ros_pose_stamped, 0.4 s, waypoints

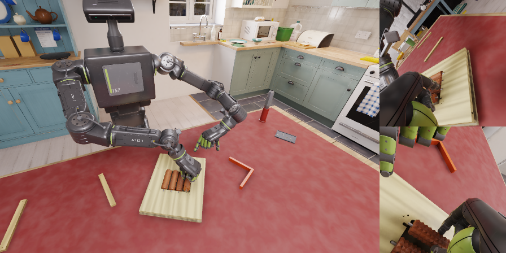R 511 147 55, 0 -14 -99, 55 82 -12, 10, tips 16 28 124, 16 62 126, 7 45 63, -10 43 56, -22 42 51. L 420 283 97, 10 -17 -98, 18 97 -15, 72, tips 15 12 123, 15 -106 124, 7 -44 74, -10 -40 66, -21 -39 59. Base. Camera 944 -78 681, -72 37 -58, 43 90 3
right_pose: {position: {x: 0.5106, y: 0.1468, z: 0.0545}, orientation: {x: 0.288, y: 0.955, z: -0.067, w: 0.018}}
right_gripper: {position: 0.0103}
right_thumb: {thumb_x: 0.0159, thumb_y: 0.0281, thumb_z: 0.1241}
right_index: {index_x: 0.0158, index_y: 0.0617, index_z: 0.1256}
right_middle: {middle_x: 0.0070, middle_y: 0.0450, middle_z: 0.0626}
right_ring: {ring_x: -0.0103, ring_y: 0.0431, ring_z: 0.0561}
right_little: {little_x: -0.0218, little_y: 0.0417, little_z: 0.0507}
left_pose: {position: {x: 0.4202, y: 0.2831, z: 0.0969}, orientation: {x: 0.086, y: 0.991, z: -0.083, w: 0.058}}
left_gripper: {position: 0.0717}
left_thumb: {thumb_x: 0.0148, thumb_y: 0.0119, thumb_z: 0.1229}
left_index: {index_x: 0.0146, index_y: -0.1059, index_z: 0.1235}
left_middle: {middle_x: 0.0066, middle_y: -0.0437, middle_z: 0.0743}
left_ring: {ring_x: -0.0097, ring_y: -0.0402, ring_z: 0.0657}
left_little: {little_x: -0.0214, little_y: -0.0385, little_z: 0.0593}
base: {forward: 0.0000, left: 0.0000, turn_left: 0.000}

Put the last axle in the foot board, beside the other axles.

right_pose: {position: {x: 0.5077, y: 0.1479, z: 0.0483}, orientation: {x: 0.289, y: 0.954, z: -0.074, w: 0.033}}
right_gripper: {position: 0.0000}
right_thumb: {thumb_x: 0.0171, thumb_y: 0.0397, thumb_z: 0.1211}
right_index: {index_x: 0.0174, index_y: 0.0505, index_z: 0.1223}
right_middle: {middle_x: 0.0069, middle_y: 0.0450, middle_z: 0.0626}
right_ring: {ring_x: -0.0105, ring_y: 0.0434, ring_z: 0.0560}
right_little: {little_x: -0.0212, little_y: 0.0412, little_z: 0.0514}
left_pose: {position: {x: 0.4201, y: 0.2830, z: 0.0966}, orientation: {x: 0.086, y: 0.991, z: -0.082, w: 0.058}}
left_gripper: {position: 0.0719}
left_thumb: {thumb_x: 0.0148, thumb_y: 0.0116, thumb_z: 0.1230}
left_index: {index_x: 0.0146, index_y: -0.1059, index_z: 0.1236}
left_middle: {middle_x: 0.0065, middle_y: -0.0437, middle_z: 0.0744}
left_ring: {ring_x: -0.0098, ring_y: -0.0395, ring_z: 0.0658}
left_little: {little_x: -0.0212, little_y: -0.0385, little_z: 0.0594}
